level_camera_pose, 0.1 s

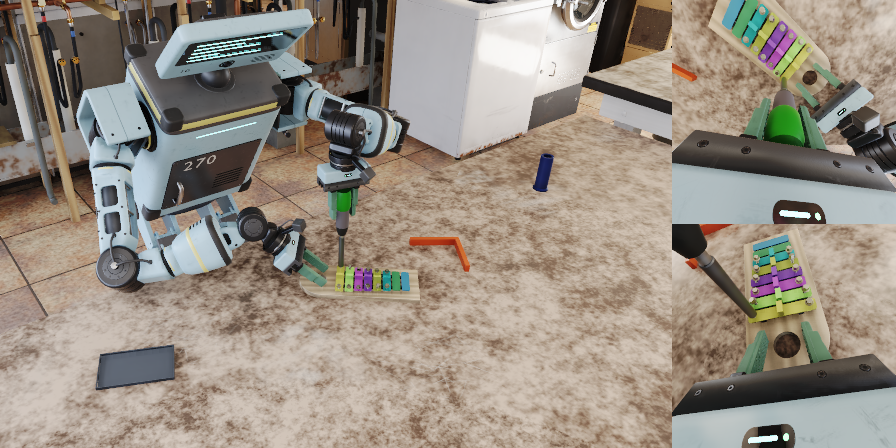R -11 888 1209, 77 63 -4, -5 0 -100, 48. L 35 736 1249, 0 100 0, -92 0 -39, 38. Base. Camera 915, 1 53 85, 100 -3 0
R497722552577563496495500400048 L509684562500600500408500461038 B500500500

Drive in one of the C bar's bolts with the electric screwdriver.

R497723552577564496495500400048 L509685562500600500408500461028
